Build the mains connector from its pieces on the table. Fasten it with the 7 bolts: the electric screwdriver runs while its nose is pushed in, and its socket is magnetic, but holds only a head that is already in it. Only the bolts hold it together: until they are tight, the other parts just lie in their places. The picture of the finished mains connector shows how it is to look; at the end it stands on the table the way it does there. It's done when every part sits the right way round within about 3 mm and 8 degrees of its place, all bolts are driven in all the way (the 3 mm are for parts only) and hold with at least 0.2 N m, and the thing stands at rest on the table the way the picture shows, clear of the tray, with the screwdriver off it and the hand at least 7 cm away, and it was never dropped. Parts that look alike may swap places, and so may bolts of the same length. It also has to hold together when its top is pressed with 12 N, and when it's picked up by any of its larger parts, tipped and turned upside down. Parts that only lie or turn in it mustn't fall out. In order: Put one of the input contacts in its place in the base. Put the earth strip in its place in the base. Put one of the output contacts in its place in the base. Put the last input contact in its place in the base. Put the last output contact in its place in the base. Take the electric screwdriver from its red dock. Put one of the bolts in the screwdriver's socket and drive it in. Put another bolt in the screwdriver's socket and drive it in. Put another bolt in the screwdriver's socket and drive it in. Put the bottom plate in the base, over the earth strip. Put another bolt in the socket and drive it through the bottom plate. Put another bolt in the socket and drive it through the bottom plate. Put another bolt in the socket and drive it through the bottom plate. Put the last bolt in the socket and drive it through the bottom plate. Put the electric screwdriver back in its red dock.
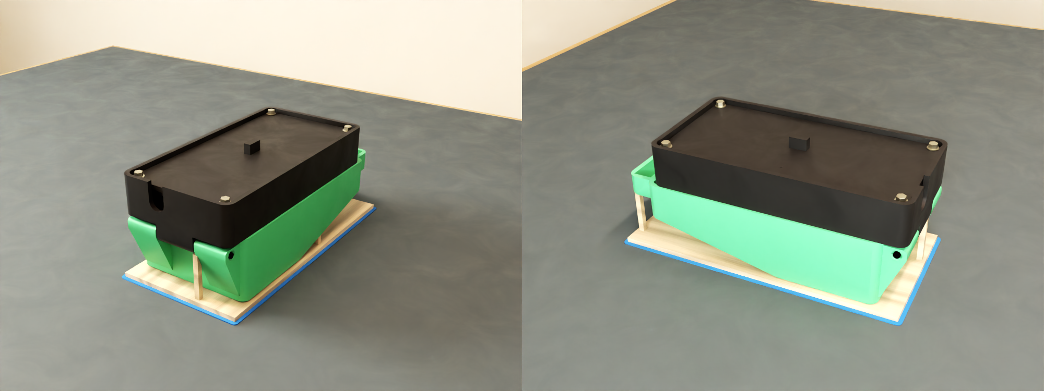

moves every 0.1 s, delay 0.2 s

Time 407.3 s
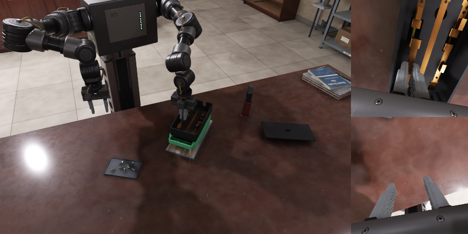C540 R416690483500600500402500481050e360597478 L511704488500600500592500460007e518615547

L499506501
L500505500
L500505500
L500506500
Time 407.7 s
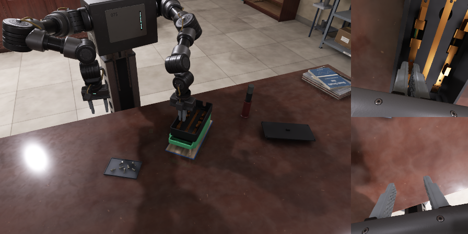C540 R416690483500600500402500481050e360597478 L511707489500600500592500460007e518617547

L500506501
L500505501
hold
L499502500
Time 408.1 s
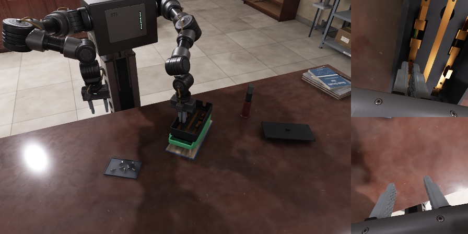C540 R416690483500600500402500481050e360597478 L511709489500600500591500460007e517618547

L499502500
L500503501
L500503501
L500502500
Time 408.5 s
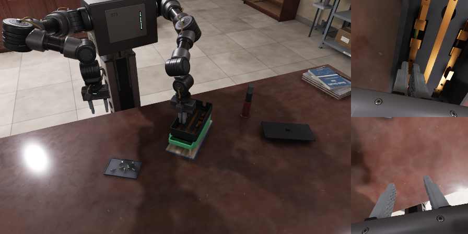C540 R416690483500600500402500481050e360597478 L511710489500600500591500460007e517619546

L500502500
L500502500
hold
L500500500
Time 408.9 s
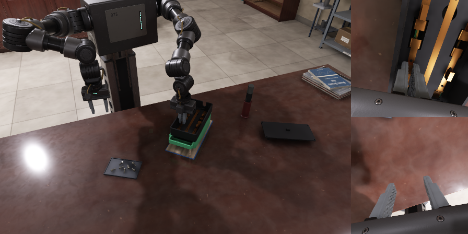C540 R416690483500600500402500481050e360597478 L511711489500600500592500460007e517620546

hold
hold
hold
hold
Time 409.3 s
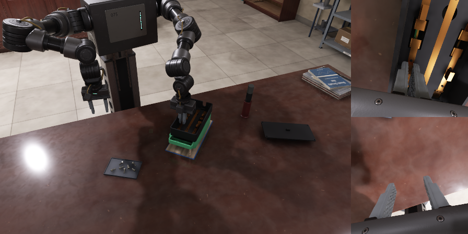C540 R416690483500600500402500481050e360597478 L511711489500600500592500460007e517620546

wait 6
L500500500500499500500
L500501499500498500500
L500501500501497500500
L500501502
L499501502500500500500
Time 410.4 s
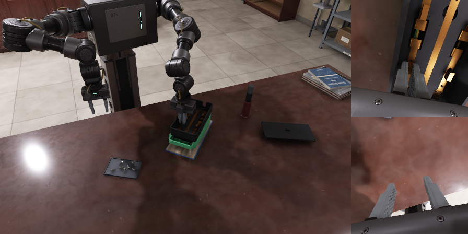C540 R416690483500600500402500481050e360597478 L511711489500600501592500461007e516620546

L498501501500502500500
L499501500500504500500
L501500500500504500500
L501500501500502501500
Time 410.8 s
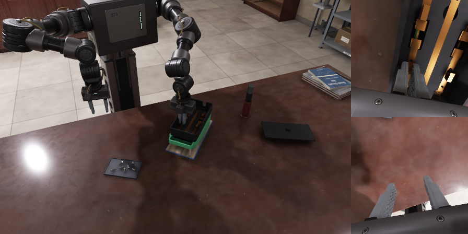C540 R417690483500600500402500481050e360597478 L511711489500600501591500460007e516620546

L499500502500498500500
L498500501500496500500
L499500499500496500500
L500500499
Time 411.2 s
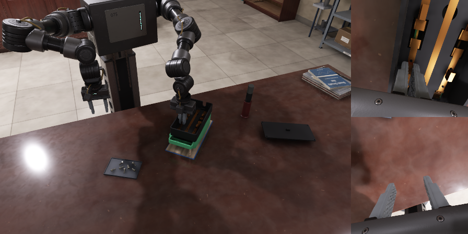C540 R416690483500600500402500481050e360597478 L511711489500600500592500460007e517620546

L501500501500500500500
L500500502500503500500
L498500501500504500500
L498500499
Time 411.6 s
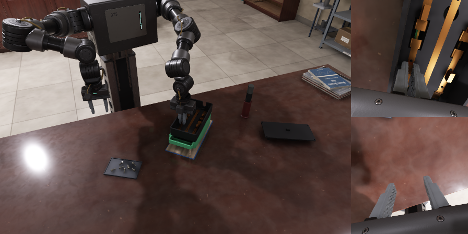C540 R416690483500600500402500481050e360597478 L511711489500600500592500460007e517620546

L498500498501500500500
L499500498500499500500
L499500498500499500500
hold
